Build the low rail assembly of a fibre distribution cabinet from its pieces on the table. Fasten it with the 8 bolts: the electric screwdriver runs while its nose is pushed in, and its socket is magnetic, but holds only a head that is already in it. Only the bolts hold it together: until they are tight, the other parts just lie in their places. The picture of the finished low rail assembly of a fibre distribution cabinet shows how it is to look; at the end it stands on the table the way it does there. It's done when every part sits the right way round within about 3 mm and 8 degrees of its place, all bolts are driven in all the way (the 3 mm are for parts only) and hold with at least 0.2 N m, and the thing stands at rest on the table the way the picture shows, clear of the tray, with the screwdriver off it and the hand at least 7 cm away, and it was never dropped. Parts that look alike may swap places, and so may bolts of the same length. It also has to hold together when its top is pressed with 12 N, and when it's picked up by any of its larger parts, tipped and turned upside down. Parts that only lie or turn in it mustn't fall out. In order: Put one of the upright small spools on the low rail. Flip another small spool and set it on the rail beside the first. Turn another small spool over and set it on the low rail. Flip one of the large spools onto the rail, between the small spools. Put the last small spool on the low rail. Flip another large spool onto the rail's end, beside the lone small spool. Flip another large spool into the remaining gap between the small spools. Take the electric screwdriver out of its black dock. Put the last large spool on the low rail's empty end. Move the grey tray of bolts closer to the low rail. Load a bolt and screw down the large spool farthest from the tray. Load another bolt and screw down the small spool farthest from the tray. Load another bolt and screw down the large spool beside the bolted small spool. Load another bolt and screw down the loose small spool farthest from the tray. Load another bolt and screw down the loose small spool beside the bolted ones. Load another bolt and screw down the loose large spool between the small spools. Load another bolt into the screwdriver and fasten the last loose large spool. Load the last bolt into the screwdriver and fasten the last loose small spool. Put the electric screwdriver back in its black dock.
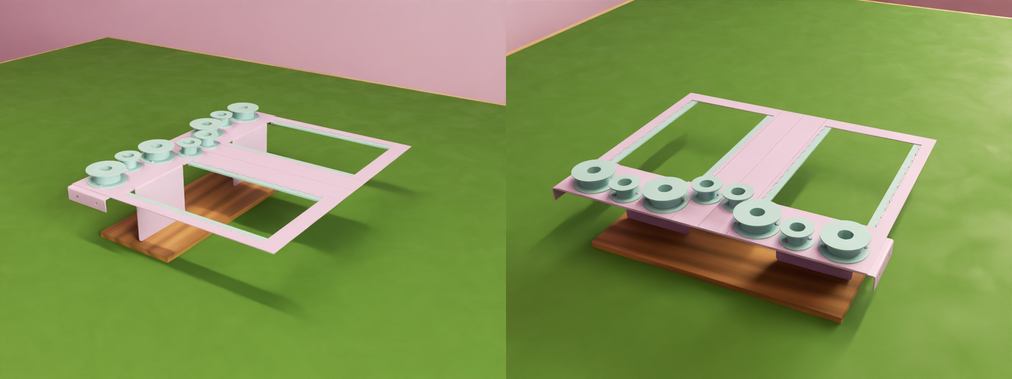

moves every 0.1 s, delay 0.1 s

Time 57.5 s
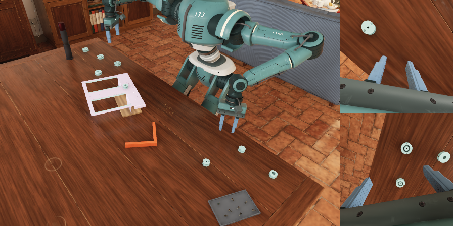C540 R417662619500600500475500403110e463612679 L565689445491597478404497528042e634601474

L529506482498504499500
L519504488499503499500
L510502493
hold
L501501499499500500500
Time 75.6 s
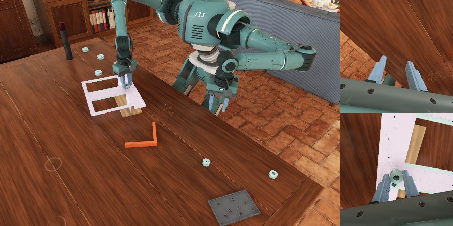C540 R450676510500600500431500428027e443579572 L549661447498600502403498524043e624610464

hold
hold
hold
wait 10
R500503500e496506501
R500507500
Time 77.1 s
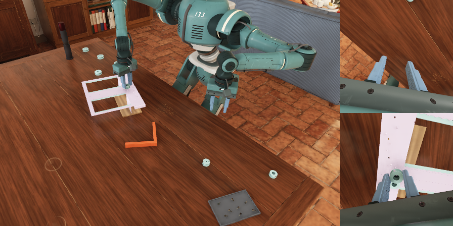C540 R450676510500600500431500428027e443579572 L550661447499600501403499526043e624610464

R500509500e495511500
R501509500
R501507500e495510501
R500505500
R499503500e495508502
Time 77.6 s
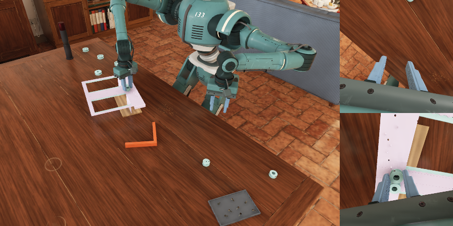C540 R450680510500600500431500428027e441584573 L550661447499600501403499526043e624610464

R499502500
Re496506502
hold
hold
hold
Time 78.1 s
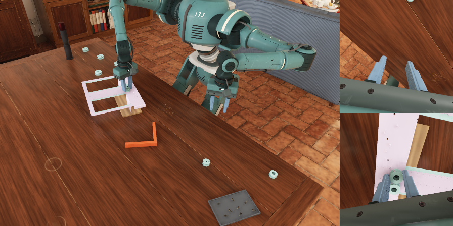C540 R450681510500600500431500428027e439587574 L550661447499600501403499526043e624609464

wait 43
L499501499
L497509492498503501500
R500501500500500500514e497505502 L495518484496506503500
R500501500500500500508 L492529473494509504500
R500500500 L489536466492512504500
R500493500 L487541463490514505500
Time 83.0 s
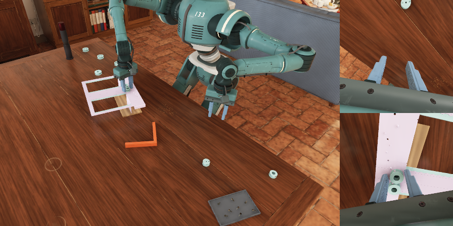C540 R450681510500600500431500428035e438588574 L547670439495600495406497535043e622611462

R500486501 L488541464490514505500
R498475507 L488537468491512504500
R494470515 L489531471491510503500
R490476529 L492522479493507502500
R488487543 L496514487496505501500
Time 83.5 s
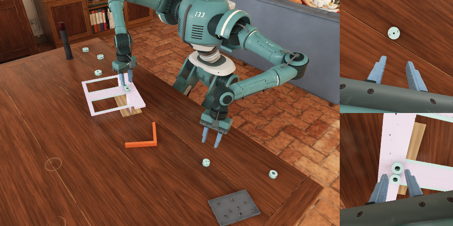C540 R449671513500600500431500428035e437582580 L541688423486597482416498554043e617616459

R486494550e484498550 L498506494
R486497550e482509555
R485497551e485514558
R484497551e490516559 L500500500e500496500
R484496551
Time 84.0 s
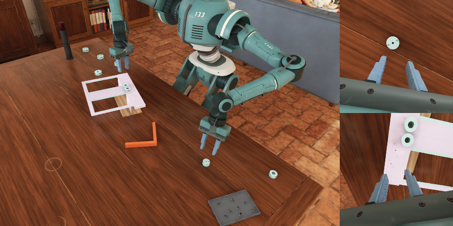C540 R442667538500600499431500428035e430583606 L540692420484597480418499557043e616618459

R484496550e500516558
R484497551e504523560 L500501501500500500500
R483498551 L500500500
R484498551e515526557
R484497551
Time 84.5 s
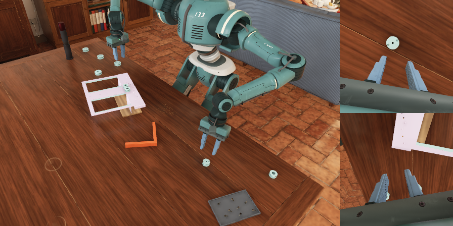C540 R433665565500600499431499428035e431593639 L540692420484597479418499557043e615617458

R483497551
R483497551
R484497550
R485498549
R485498549
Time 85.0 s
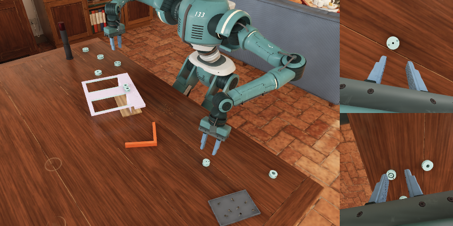C540 R425664592500600499431499428035e445608665 L540692419484597479418499557043e615617458

R484498549
R484496547
R485495542
R491496526e512511506
hold
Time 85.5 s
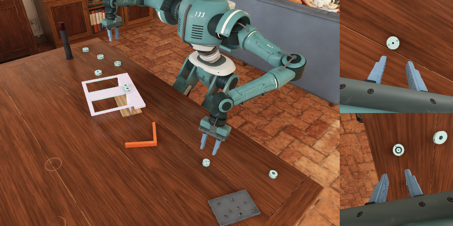C540 R418662616500600499431499428035e461620677 L540692419484597479418499557043e615617458

hold
hold
hold
hold
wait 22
L499501495503497498500
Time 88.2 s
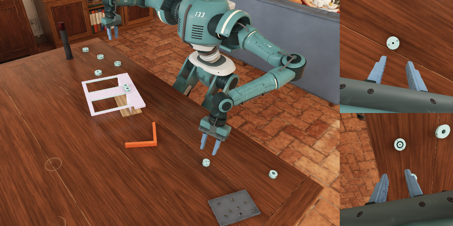C540 R417662619500600500431500428035e462621678 L540692419484597479418499557043e615617458

L497501488508494496500
L495501479513485495500
L493501470515475494500
L493501472513472495500
L495500479508474496500
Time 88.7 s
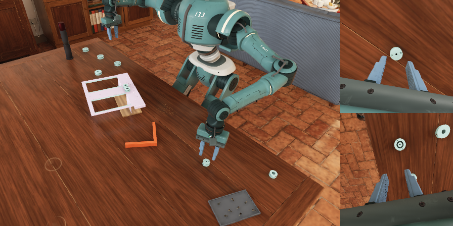C540 R417661619500600500431500428035e462621678 L538692411494600493408497538043e604621453

L498500488503482498500
L499500495500492499500
hold
hold
hold
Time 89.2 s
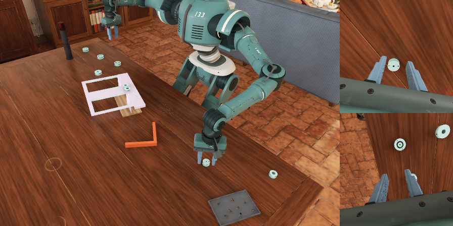C540 R417662619500600500431500428035e462621678 L536692405499600500401499512043e595624451

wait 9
L501500501
L502502505
L503505508
L502508510
L501509509
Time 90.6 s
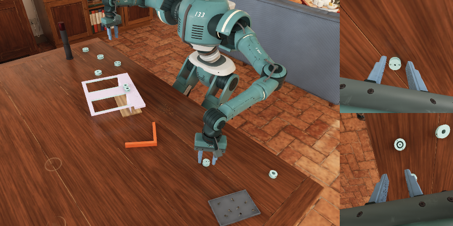C540 R417662619500600500431500428035e462621678 L537693407498600500401499512043e597623451

L500509505
L500506500
L500503499
L500501500
hold
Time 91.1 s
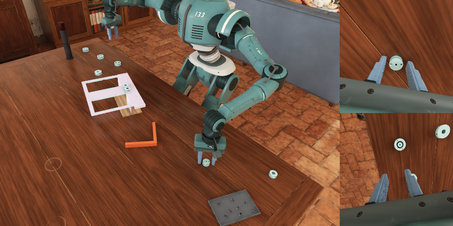C540 R417662619500600500431500428035e462621678 L537697409499600500401499512043e598624452

L500500500500500500482
hold
hold
hold
hold
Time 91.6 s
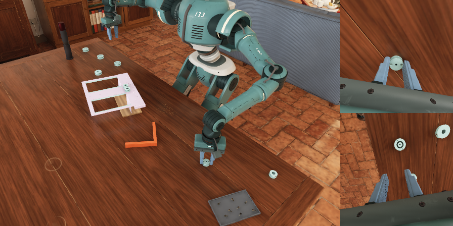C540 R417662619500600500431500428035e462621678 L537697409498600500401499512027e598624452

hold
L500500500500500500497
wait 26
R500500500500500500509
R505500488497498497500 L500497500
R514498470492494493500 L500491500
R521497456487491490500 L497483505503498502500
R524496450485490489500 L491477513506493505500
R525495448483489489500 L483476524512487508500
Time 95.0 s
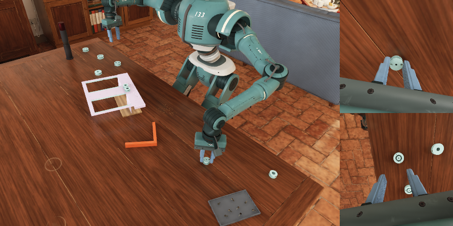C540 R422661608509599490436498423044e458618676 L537693409497600501401497511027e599623452

R525494446482489489500 L475477535518482511500
R525494445482489490500 L471477540522479512500
R525494445482490491500 L471476540523479512500
R525494446481490491500 L470475540525479510500
R526493446480490491500 L469475540527480509500
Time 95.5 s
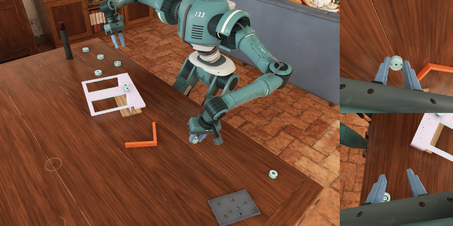C540 R435658580531588465451483415044e448611668 L525680427475593528405481476027e602622453

R525493446479491492500 L468475539528481507500
R524493446479492493500e481488474 L469475538529483506500
R523492447479493493500 L470475539530484505500
R523492448478493494500 L470474539531485504500
R524492448478493494500 L471473539531487503500
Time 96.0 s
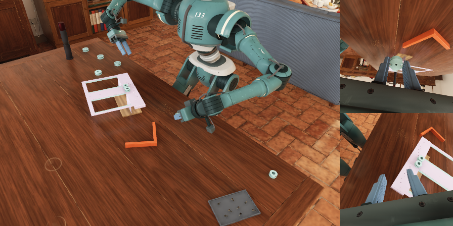C540 R448654551549566443460459418044e437604655 L509667447451566557421494439027e602624453

R524491447478494494500 L472473539532489502500
R523490447478495494500 L472473537533491501500e494508500
R522490448477496495500 L472473535534493501500
R522491449477497496500 L473475534532495501500
R523492450477498495500e493538460 L475478533529496500500
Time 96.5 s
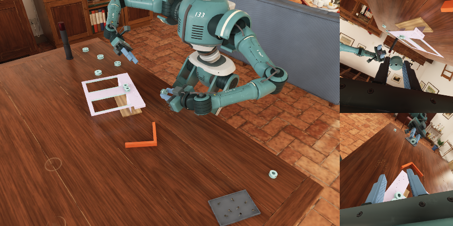C540 R460649524562535429463433435044e428611635 L494653468437525574434533432027e599629453

R524491450477498495500 L477483531521498500500
R524490449477499496500e507557458 L479490527512499500500
R522491456483500497500e512554464 L483495520505500501500
R519496468491501498500 L489499513
R515498479 L495501507500500500500
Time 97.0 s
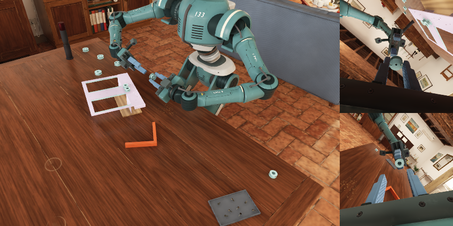C540 R472645498566502425459417462044e428635614 L483645483435501576436554445027e592635453

R511499486
R506500492 L500500501500500500500
hold
hold
hold
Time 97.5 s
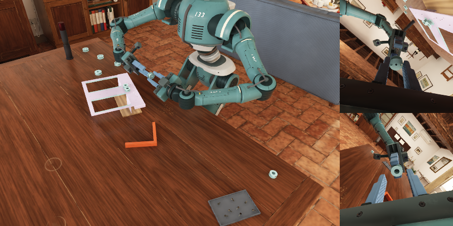C540 R477644491565500424459416465044e430638607 L481646485435500576436554445027e591636453

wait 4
R502500498
R504500496
R506500493
R507500490
R508500490
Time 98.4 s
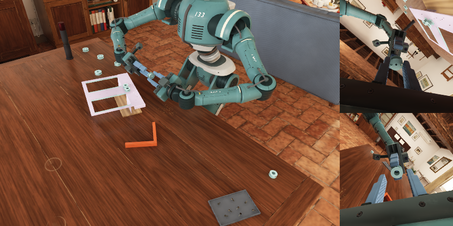C540 R479645489565500424459416465044e430639605 L481646485435500576436554445027e591636453

R507500492
R505500495
R503500496
R501500497
hold
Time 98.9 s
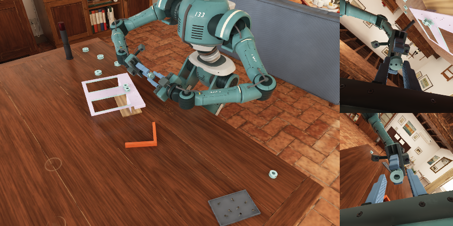C540 R481645485565500424459416465044e431639601 L481646485435500576436554445027e591636453

hold
R501500500500500500480
hold
hold
hold
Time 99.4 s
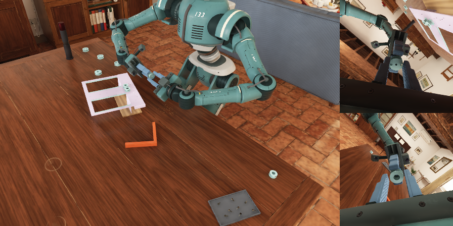C540 R482645485565500424459416465029e431639601 L481646485435500576436554445027e591636453

R500500500
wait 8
L500499500500500500515
hold
L500499499
L503500496
